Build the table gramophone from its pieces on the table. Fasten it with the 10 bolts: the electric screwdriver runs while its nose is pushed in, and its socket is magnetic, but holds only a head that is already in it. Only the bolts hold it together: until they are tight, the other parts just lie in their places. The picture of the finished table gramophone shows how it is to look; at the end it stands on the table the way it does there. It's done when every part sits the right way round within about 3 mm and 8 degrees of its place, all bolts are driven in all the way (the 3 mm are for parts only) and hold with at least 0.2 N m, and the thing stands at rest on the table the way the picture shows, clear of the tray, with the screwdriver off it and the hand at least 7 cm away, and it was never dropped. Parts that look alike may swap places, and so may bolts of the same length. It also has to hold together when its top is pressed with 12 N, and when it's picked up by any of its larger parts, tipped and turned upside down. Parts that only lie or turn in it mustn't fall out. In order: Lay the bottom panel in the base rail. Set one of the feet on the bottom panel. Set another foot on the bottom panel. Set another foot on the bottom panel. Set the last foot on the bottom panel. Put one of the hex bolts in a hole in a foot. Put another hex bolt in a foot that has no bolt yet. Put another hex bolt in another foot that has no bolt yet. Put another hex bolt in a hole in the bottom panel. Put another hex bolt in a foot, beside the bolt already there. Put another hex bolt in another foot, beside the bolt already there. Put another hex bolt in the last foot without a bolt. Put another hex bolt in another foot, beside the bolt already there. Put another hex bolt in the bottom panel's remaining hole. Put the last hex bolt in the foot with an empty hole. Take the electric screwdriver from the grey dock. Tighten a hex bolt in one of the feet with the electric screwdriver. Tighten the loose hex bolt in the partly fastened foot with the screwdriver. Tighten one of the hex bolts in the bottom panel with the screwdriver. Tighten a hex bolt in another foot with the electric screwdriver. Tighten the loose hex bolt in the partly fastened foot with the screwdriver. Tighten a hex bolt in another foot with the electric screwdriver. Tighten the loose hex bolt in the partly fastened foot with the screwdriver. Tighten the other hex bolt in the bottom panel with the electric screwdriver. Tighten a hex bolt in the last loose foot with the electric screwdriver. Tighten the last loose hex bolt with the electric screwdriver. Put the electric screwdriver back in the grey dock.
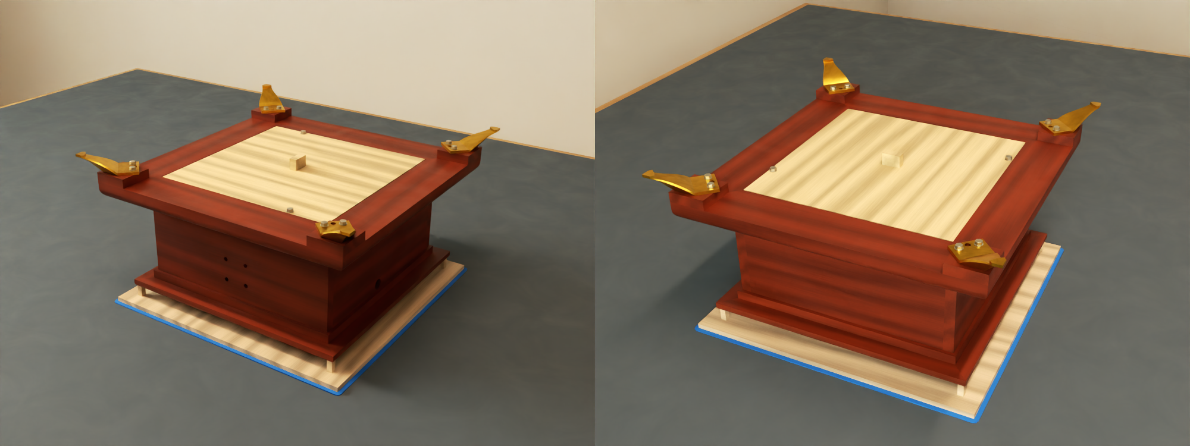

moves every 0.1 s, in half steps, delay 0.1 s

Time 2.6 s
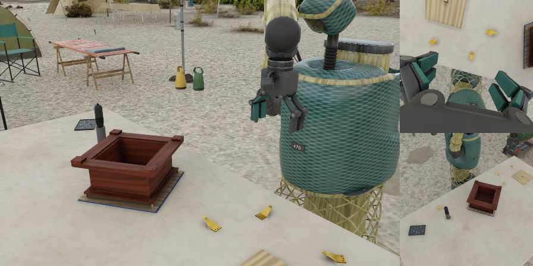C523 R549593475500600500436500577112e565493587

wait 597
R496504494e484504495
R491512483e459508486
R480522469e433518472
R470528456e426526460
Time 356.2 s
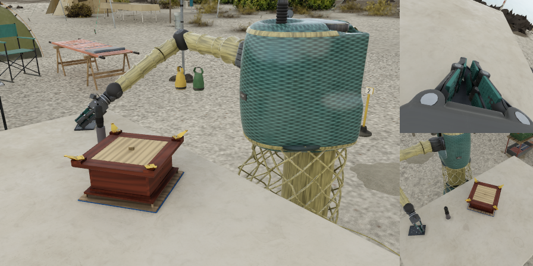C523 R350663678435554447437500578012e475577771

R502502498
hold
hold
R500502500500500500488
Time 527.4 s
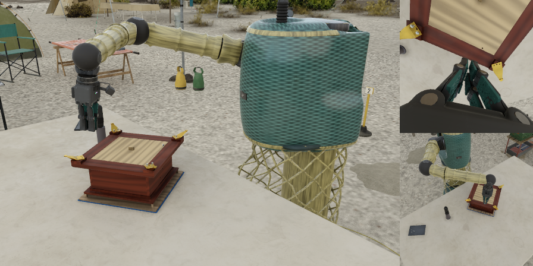C523 R406615535488599503485501401006e431551652

R527524411501494514500e521506413
R524532429499496512500
R517540449500496508500
R505538474e503520474
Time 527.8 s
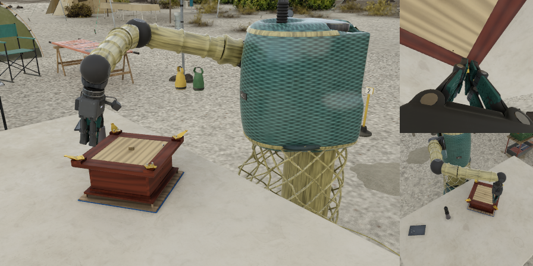C523 R411621516478598504489501401006e435552633

R500532492500500502500
R498518502
hold
hold
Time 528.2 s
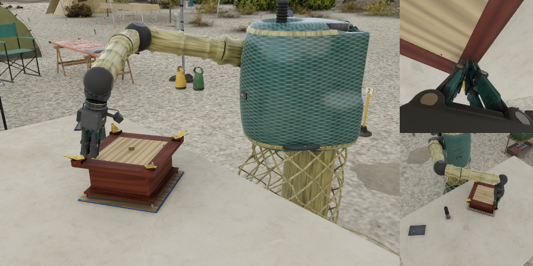C523 R412627513476597503490501401006e436555629

hold
hold
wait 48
R498504500500500502500
R494506500500498504500
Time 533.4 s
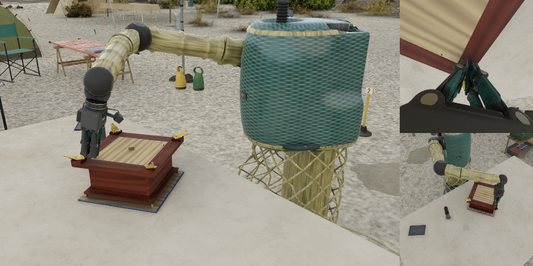C523 R412627513476597503490501401006e436555629

R494508500
R494506500
R496506500
hold
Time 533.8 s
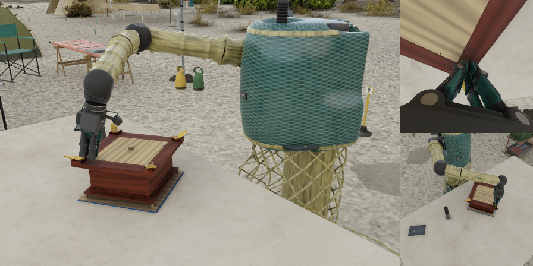C523 R410629513474597503491501400006e436555629

R502504500
hold
R500502500
R498502500
R498504502500500502500e500506500
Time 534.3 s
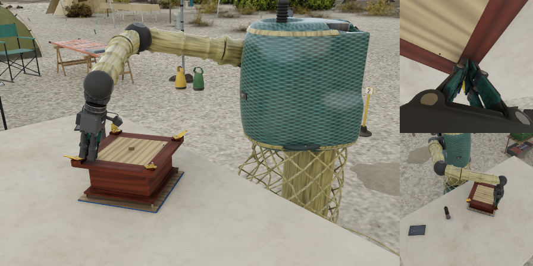C523 R410629513474597503491501400006e436555629

R498504502502500506500
R500506502502500508500
R502506500502500508500
R502504500500500508500
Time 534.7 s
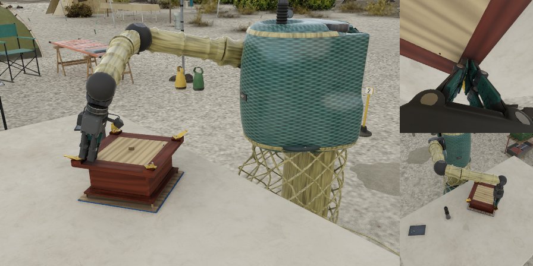C523 R410630513470595504491501400006e436555629

R502502500500500506500
R502502500500500504500
hold
hold
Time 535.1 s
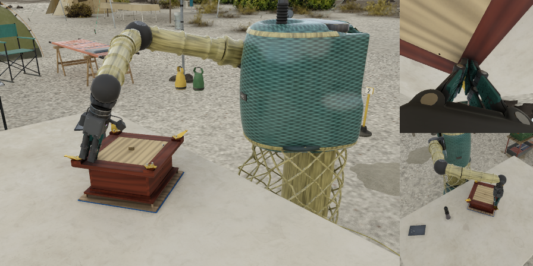C523 R410631513465594504491501400006e437553629

hold
hold
hold
hold
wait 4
